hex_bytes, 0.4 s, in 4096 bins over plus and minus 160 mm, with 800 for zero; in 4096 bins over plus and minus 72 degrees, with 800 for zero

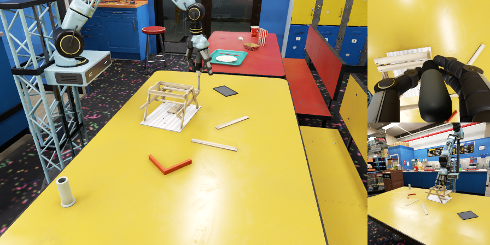R 68 490 1460, 4 100 -1, 84 -4 -55, 24, tips 0 -22 175, 30 18 177, 0 25 178, -30 95 177. Base. Camera 729, 0 49 87, 100 1 0

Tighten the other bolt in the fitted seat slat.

7FA8007CA800800800F08800800800800800800800800800800800800800800800
